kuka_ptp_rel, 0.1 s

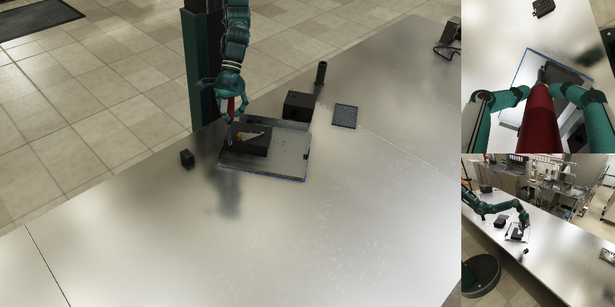R joints 43 30 80 -13 -71 -163, 447 -378 203, -1 -2 -100, -49 87 -1, 28, tips 0 -20 151, 21 12 151, -20 11 151. Torso joints 783. Base. Camera 1154 -1002 932, -54 48 -69, 67 74 0

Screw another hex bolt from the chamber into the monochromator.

PTP_REL {A1 -0.06, A2 -0.50, A3 -0.30, A4 -0.13, A5 0.80, A6 0.25}
GRIP(13.5)
